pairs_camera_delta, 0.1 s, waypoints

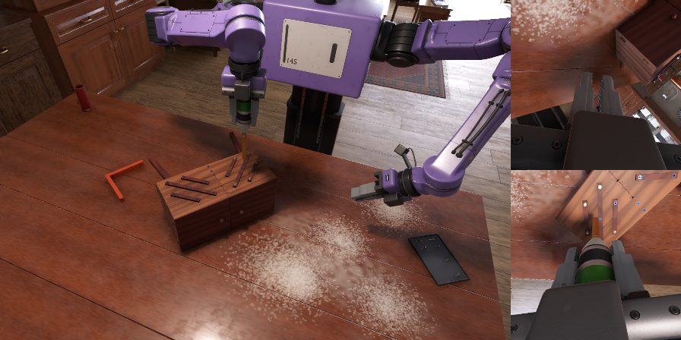R -27 -125 774, -3 73 69, -99 -10 7, 37. L 274 66 852, -67 26 70, -73 -42 -54, 10. Base. Camera 785, 3 -72 -69

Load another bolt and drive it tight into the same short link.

R: position x=-41 y=+17 z=+8 rotation rx=+0.0 ry=+0.2 rz=+0.3 grip=-10 | L: position x=+125 y=+79 z=+2 rotation rx=-32.2 ry=+29.5 rz=+16.0 | base forward=+0 left=+0 turn_left=+0.0
